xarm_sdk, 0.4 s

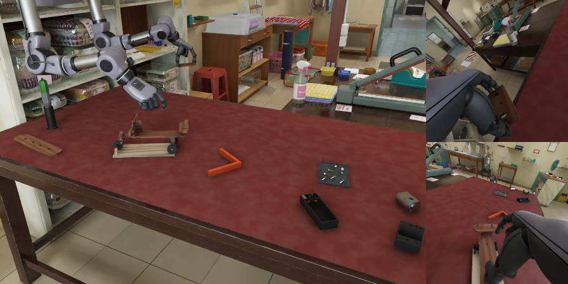R 539 -307 936, 6 38 -92, 97 -26 -4, 40, tips 16 9 117, 24 83 118, 5 44 74, -11 40 66, -27 38 59. L 480 319 956, -2 -4 -100, -71 -70 4, 77, tips 15 -2 125, 25 -93 126, 5 -93 125, -12 -43 56, -28 -40 51. Base. Camera 1031 -1482 1391, -20 88 -43, 98 22 -1
right.set_servo_cartesian([539.5, -307.1, 935.8, -177.3, -22.4, 74.1])
right.set_gripper_position(350)
right.move_thumb(15.5, 9.0, 117.1)
right.move_index(24.0, 83.2, 118.0)
right.move_middle(5.0, 43.9, 73.8)
right.move_ring(-11.3, 40.4, 65.9)
right.move_little(-27.1, 37.7, 59.3)
left.set_servo_cartesian([480.2, 318.5, 955.7, 177.6, -0.7, -45.4])
left.set_gripper_position(679)
left.move_thumb(14.8, -1.7, 124.5)
left.move_index(24.7, -93.2, 125.6)
left.move_middle(5.0, -93.4, 125.2)
left.move_ring(-11.8, -42.9, 55.9)
left.move_little(-27.8, -40.3, 50.5)
base.move(0.0, 0.0, 0.0)

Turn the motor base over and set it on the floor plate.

right.set_servo_cartesian([561.9, -395.0, 918.7, -179.0, -5.1, 58.7])
right.set_gripper_position(349)
right.move_thumb(15.6, 8.7, 117.2)
right.move_index(23.8, 82.9, 118.0)
right.move_middle(5.0, 44.0, 73.6)
right.move_ring(-11.5, 40.3, 65.4)
right.move_little(-27.1, 37.6, 59.2)
left.set_servo_cartesian([482.3, 325.2, 954.9, 179.7, 1.4, -45.8])
left.set_gripper_position(546)
left.move_thumb(16.6, -27.6, 123.6)
left.move_index(23.7, -79.4, 126.3)
left.move_middle(5.0, -82.0, 124.3)
left.move_ring(-11.7, -42.8, 56.1)
left.move_little(-27.5, -39.9, 50.8)
